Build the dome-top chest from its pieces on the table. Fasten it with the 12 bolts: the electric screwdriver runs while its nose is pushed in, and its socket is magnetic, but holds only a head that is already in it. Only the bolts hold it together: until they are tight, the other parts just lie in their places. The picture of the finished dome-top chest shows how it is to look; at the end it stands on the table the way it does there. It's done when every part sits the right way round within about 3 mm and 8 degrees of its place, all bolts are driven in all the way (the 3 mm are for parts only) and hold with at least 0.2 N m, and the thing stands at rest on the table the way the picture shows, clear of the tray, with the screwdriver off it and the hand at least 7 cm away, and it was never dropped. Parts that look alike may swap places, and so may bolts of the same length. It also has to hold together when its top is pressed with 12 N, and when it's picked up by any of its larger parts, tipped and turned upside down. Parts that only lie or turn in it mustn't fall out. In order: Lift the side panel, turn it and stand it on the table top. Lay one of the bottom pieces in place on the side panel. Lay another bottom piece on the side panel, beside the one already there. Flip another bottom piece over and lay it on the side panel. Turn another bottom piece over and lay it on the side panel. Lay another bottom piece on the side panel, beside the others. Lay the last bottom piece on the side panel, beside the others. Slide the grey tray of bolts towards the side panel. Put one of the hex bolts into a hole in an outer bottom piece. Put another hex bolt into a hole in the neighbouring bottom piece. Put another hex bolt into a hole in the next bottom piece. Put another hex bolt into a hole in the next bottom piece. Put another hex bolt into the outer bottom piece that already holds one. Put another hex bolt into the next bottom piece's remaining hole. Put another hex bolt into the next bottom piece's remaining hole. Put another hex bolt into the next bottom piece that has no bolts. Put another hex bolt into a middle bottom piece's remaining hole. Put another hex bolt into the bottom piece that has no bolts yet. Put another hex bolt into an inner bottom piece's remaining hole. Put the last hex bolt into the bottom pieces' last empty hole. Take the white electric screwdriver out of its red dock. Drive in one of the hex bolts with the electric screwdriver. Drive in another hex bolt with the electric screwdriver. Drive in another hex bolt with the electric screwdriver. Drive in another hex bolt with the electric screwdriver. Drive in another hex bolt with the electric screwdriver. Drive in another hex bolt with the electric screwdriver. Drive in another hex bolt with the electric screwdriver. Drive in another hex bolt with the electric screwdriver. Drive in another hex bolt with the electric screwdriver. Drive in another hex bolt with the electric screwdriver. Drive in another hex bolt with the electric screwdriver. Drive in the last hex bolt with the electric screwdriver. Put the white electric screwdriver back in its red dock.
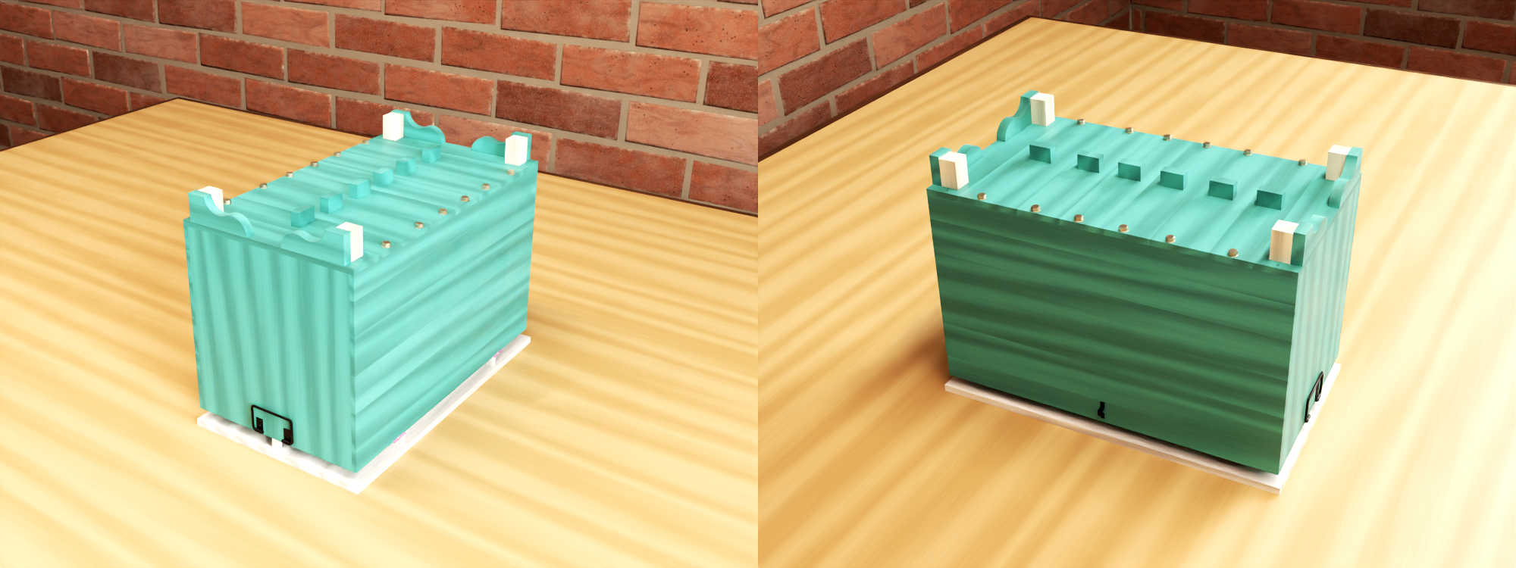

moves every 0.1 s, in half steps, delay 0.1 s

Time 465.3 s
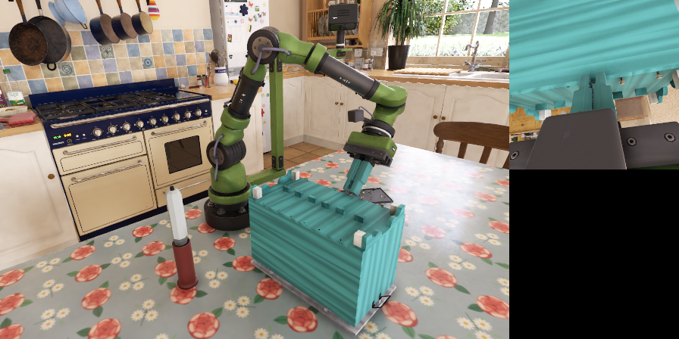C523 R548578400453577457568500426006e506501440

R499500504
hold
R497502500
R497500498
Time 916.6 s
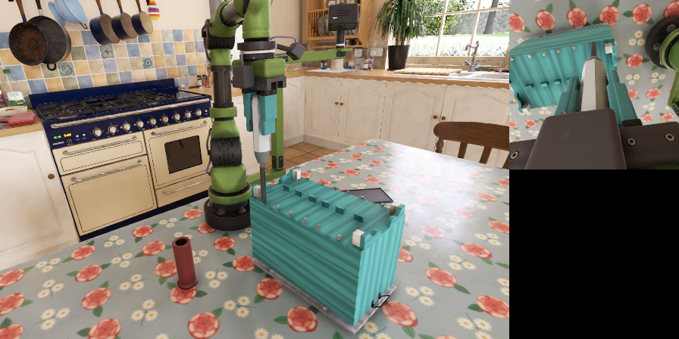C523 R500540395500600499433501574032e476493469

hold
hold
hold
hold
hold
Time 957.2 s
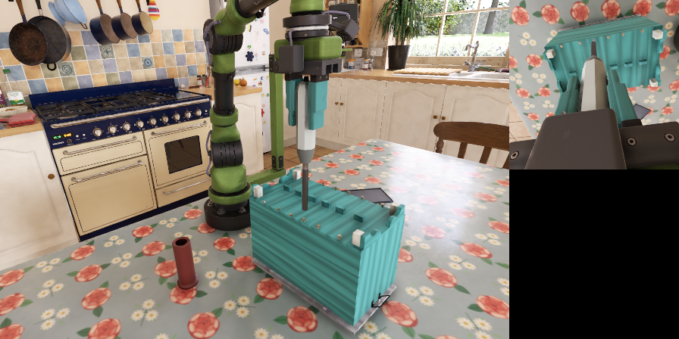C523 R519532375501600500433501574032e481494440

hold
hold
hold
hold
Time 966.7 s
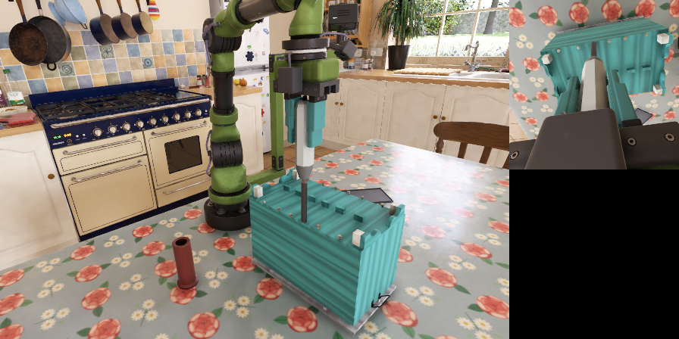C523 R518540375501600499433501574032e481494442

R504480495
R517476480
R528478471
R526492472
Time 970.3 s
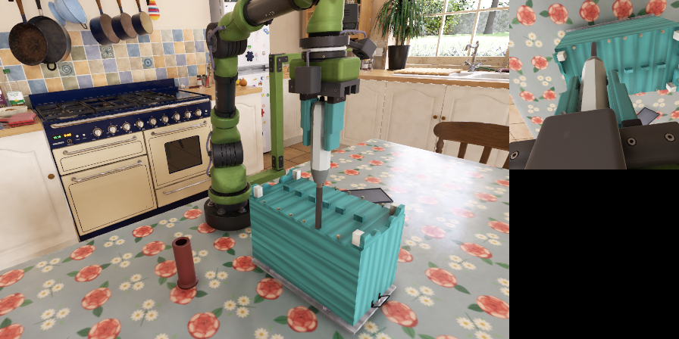C523 R524539369501600499433501574032e484496434

hold
hold
hold
R500510500
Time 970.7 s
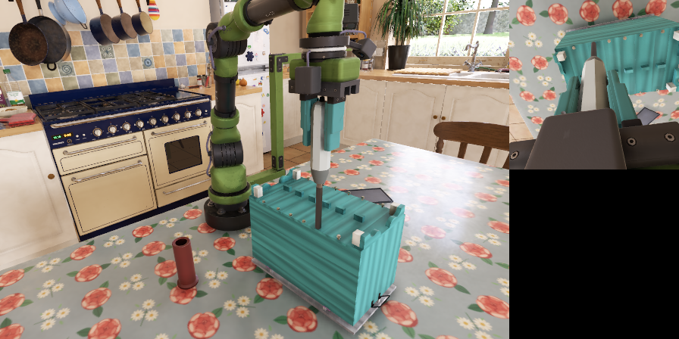C523 R524539369501600499433501574032e484496434

hold
hold
hold
hold
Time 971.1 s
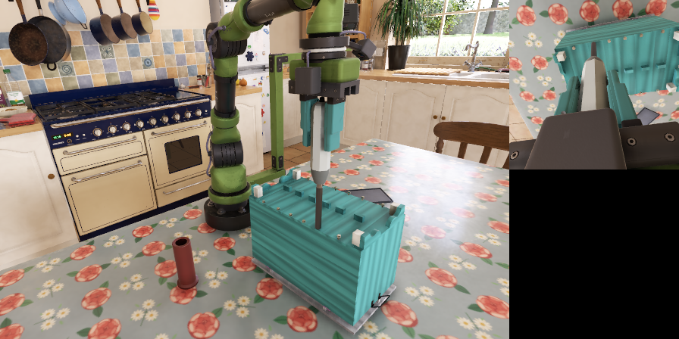C523 R524539369501600499433501574032e484496434

hold
hold
hold
hold
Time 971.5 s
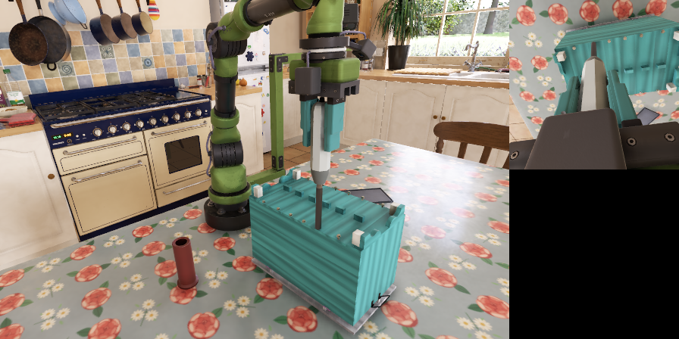C523 R524540369501600499433501574032e484496434

hold
hold
hold
hold
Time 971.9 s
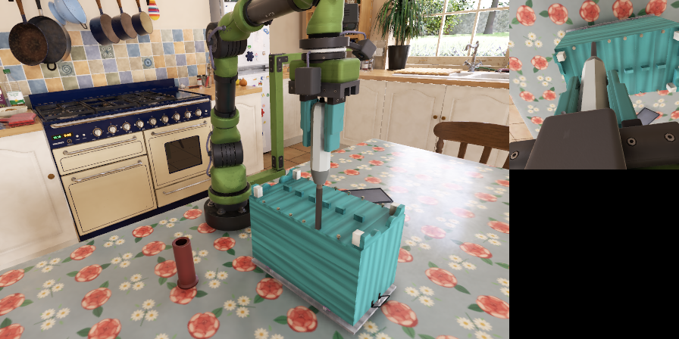C523 R524540369501600499433501574032e484496434

hold
hold
hold
R500508500
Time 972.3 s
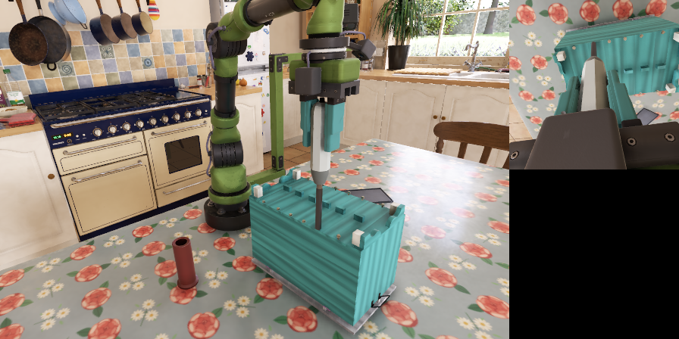C523 R524540369501600499432501574032e484496434

hold
hold
hold
hold
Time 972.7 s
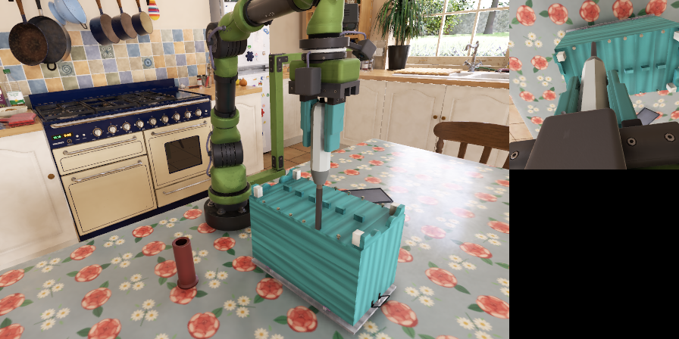C523 R524540369501600499433501574032e484496434

hold
hold
hold
hold
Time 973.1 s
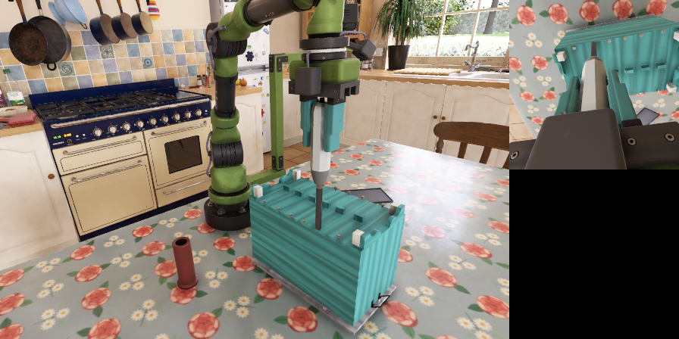C523 R524540369501600499433501574032e484496434

hold
hold
hold
hold
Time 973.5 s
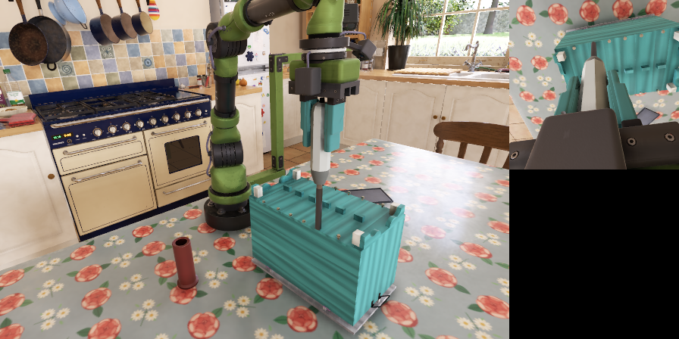C523 R524540369501600499433501574032e484496434

hold
hold
hold
hold
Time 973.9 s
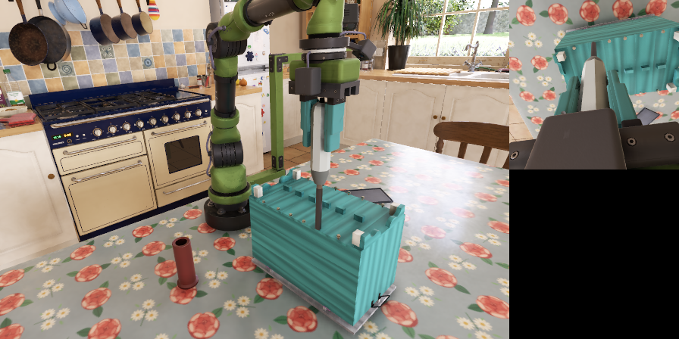C523 R524540369501600499433501574032e484496434

hold
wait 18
R500498500
R501480498
R512476487
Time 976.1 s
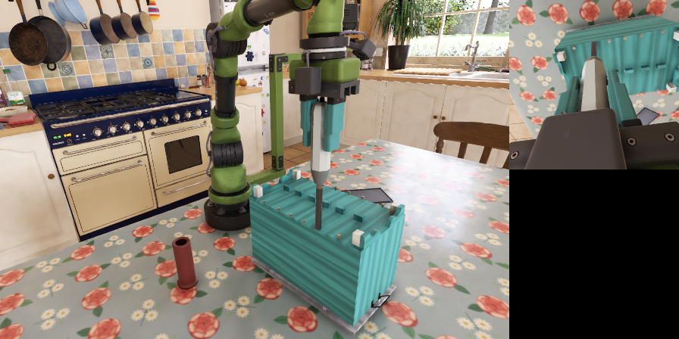C523 R524539369501600499433501574032e484496434

R531474468e517524446
R536488462
R528500466
R517506480
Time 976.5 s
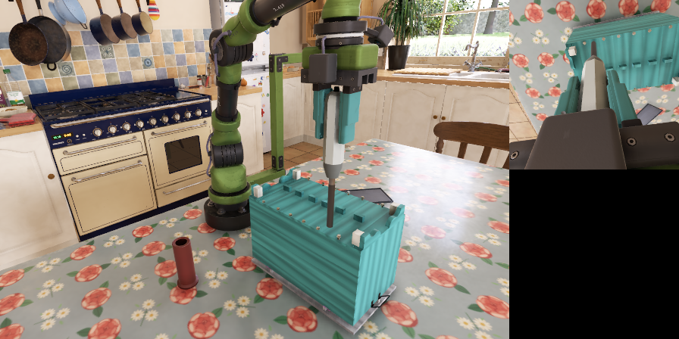C523 R529535363500600500433500574032e487501425

R507508490
R501508498
R500506500
R500504500
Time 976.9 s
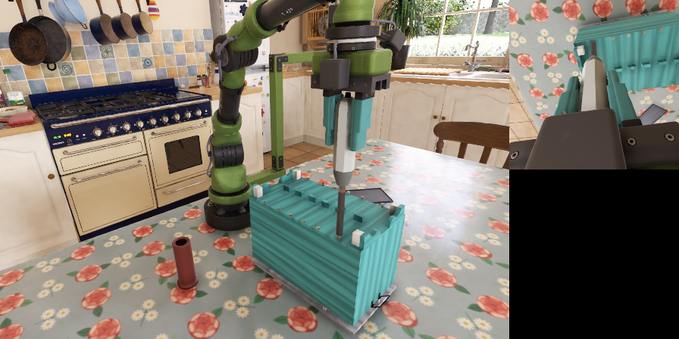C523 R531537361501600500433501574032e489502422

R500506500
R500510500
R500512500
R500512500
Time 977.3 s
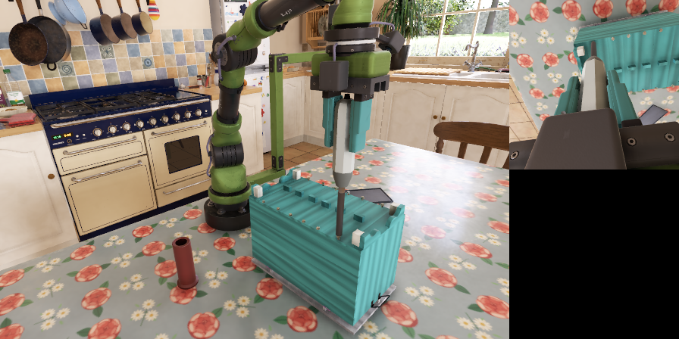C523 R531537361501600499433501574032e489502422

R500512500
R500512500
hold
hold
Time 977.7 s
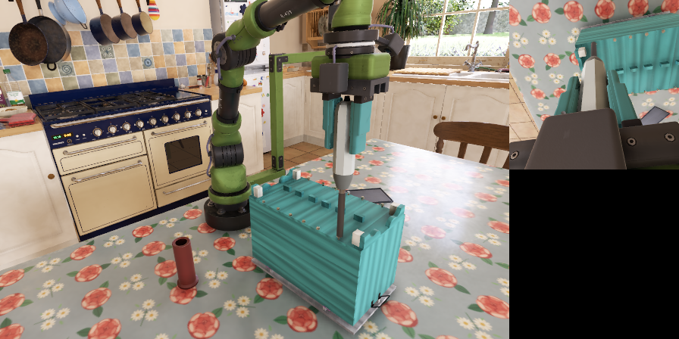C523 R531538360501600498433502574032e488502423

R503512500
R500512500
hold
hold
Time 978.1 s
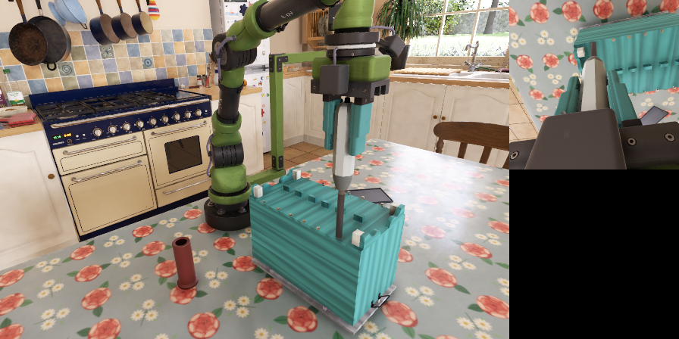C523 R531539361500600499433501574032e488502423

hold
hold
R500510500
hold
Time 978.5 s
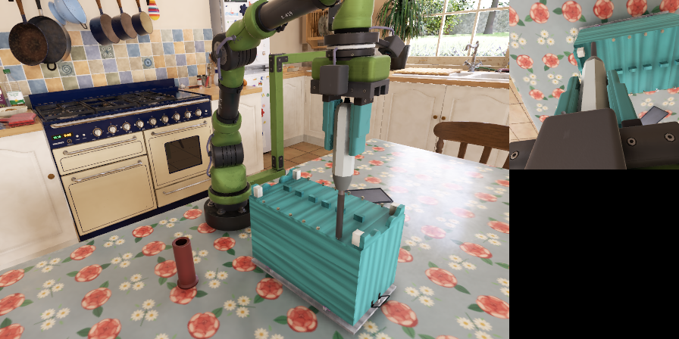C523 R531539361501600499433501574032e488502423

hold
hold
hold
hold
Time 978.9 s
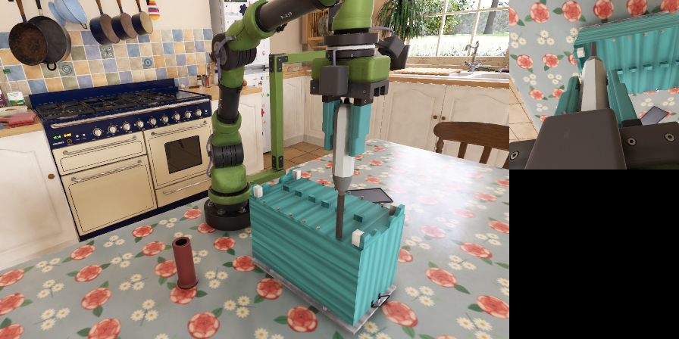C523 R531539361501600499433501574032e488502423

R500510500
hold
hold
hold
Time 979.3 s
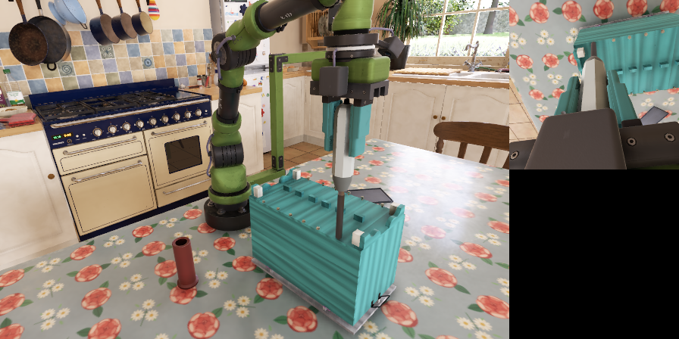C523 R531539361501600499433501574032e488502423

hold
R503510500
hold
hold
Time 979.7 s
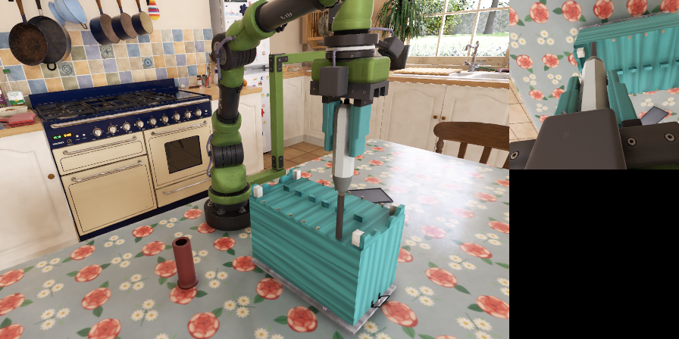C523 R531539361501600499433501574032e488502423

R500510500
hold
hold
hold
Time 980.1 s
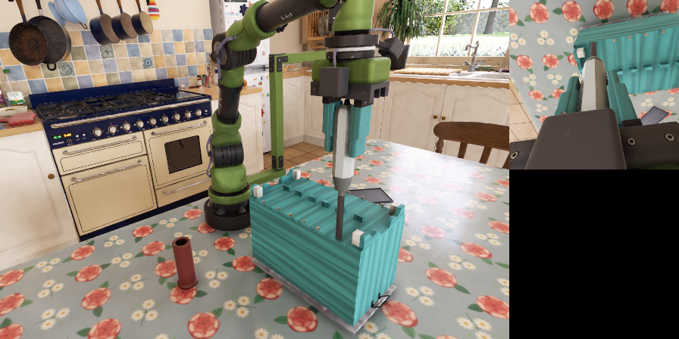C523 R531539361501600499433501574032e488502423

hold
hold
hold
hold
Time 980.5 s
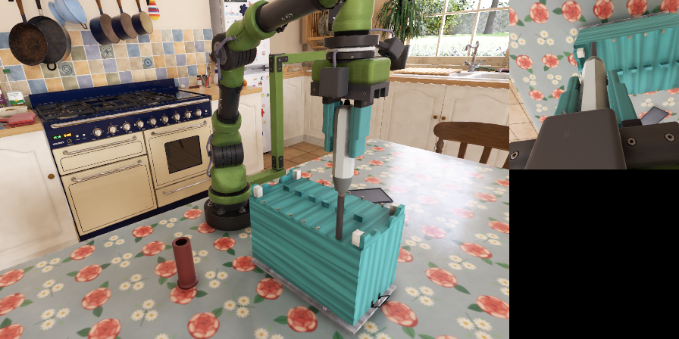C523 R531539361501600499433501574032e488502423

hold
hold
hold
hold
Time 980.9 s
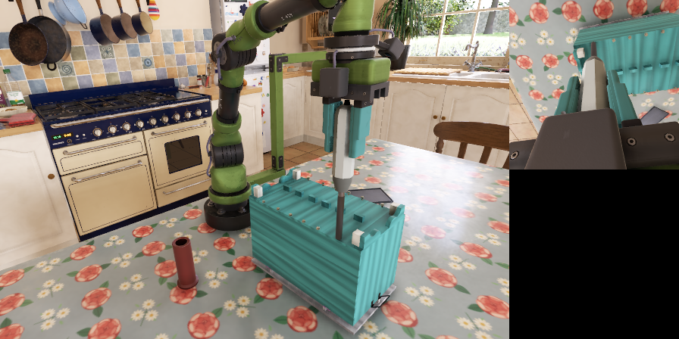C523 R531539361501600499433501574032e488502423

hold
hold
hold
hold
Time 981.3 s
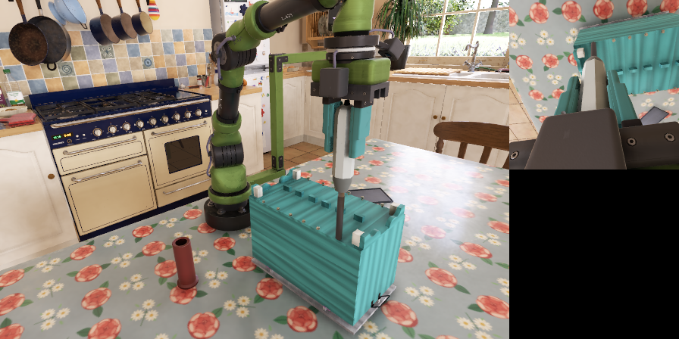C523 R531540361501600499433501574032e488502423

R500508500
hold
hold
hold
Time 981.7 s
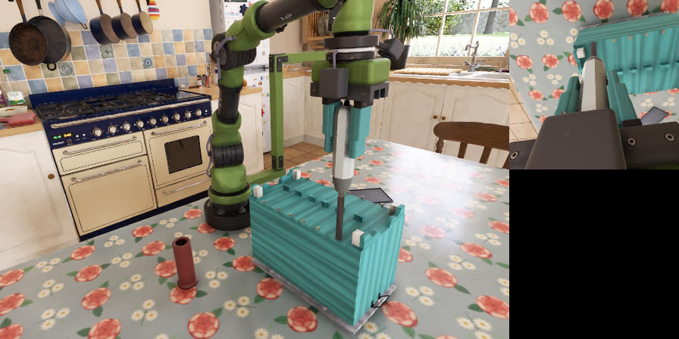C523 R531540361501600499432501574032e488502423

hold
hold
hold
hold
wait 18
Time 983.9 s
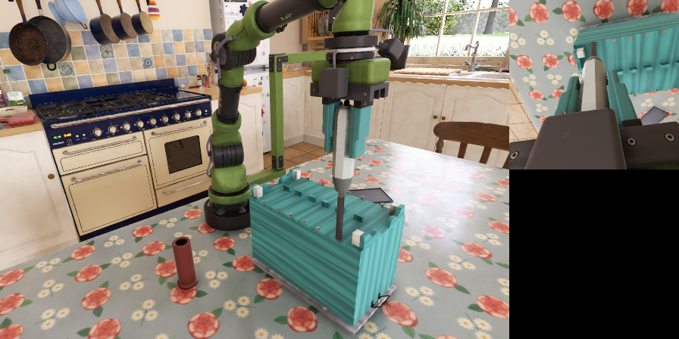C523 R531540361501600499433501574032e488502423

hold
hold
hold
hold
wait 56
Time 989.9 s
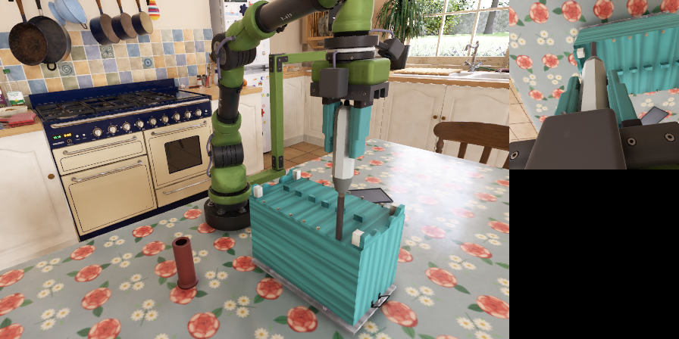C523 R531540361501600499433501574032e488502423

hold
hold
hold
hold
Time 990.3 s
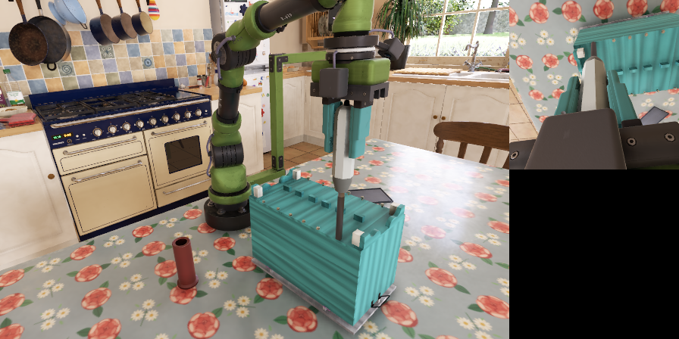C523 R531540361501600499433501574032e488502423

hold
hold
hold
hold
hold
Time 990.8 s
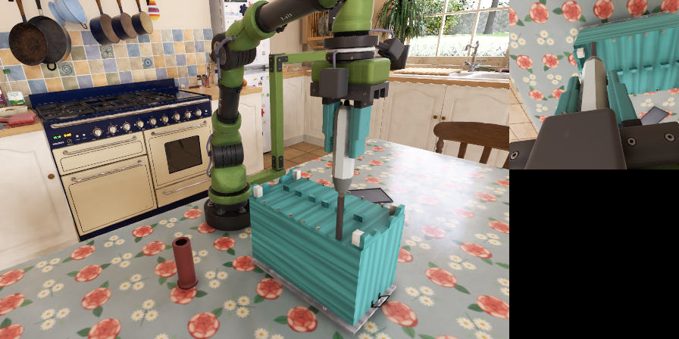C523 R531540361501600499433501574032e488502423

hold
hold
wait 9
R500494500
R503476500
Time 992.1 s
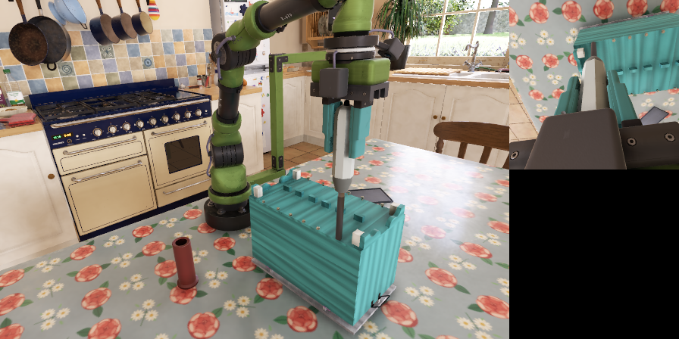C523 R531539361501600499433501574032e488502423

R516468512
R535462530
R551474545
R561488555
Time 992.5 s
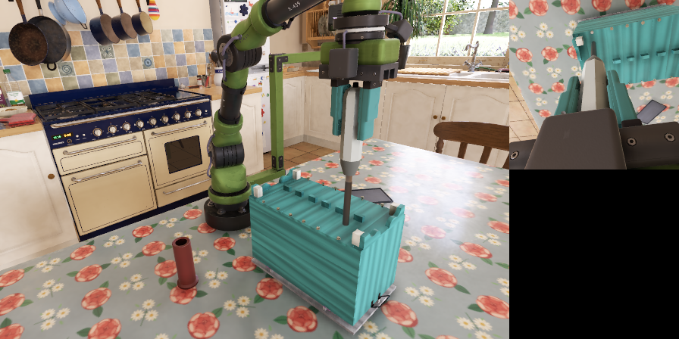C523 R536533365501600500433501574032e491503422

R566498558
R566498558
R563498556
R561498552
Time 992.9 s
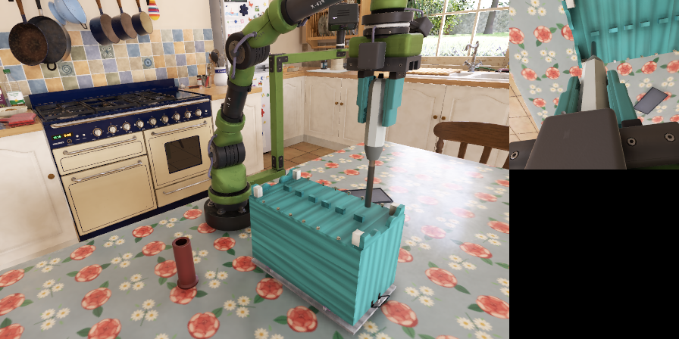C523 R550533377501600500433501574032e495502426

R549504541
R533508529
R517506515
hold
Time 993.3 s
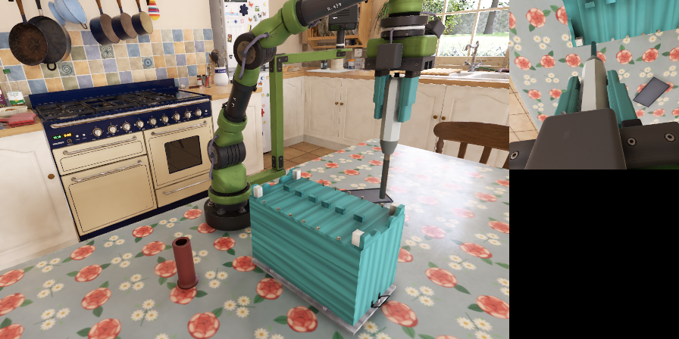C523 R559534385501600500433501574032e499502429

hold
hold
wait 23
R500500500
R500506500
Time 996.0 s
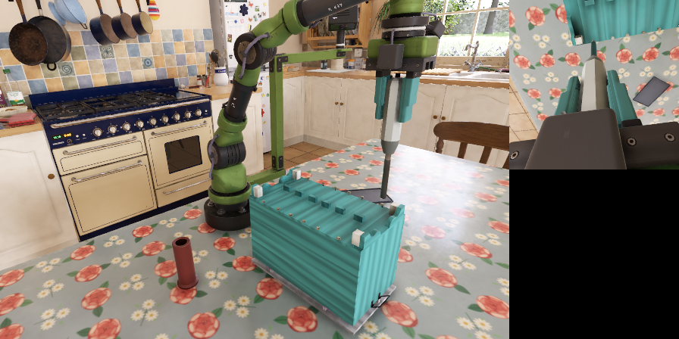C523 R559534385501600500433501574032e500502429

R500510500
R500512500
R500510500
R500506500
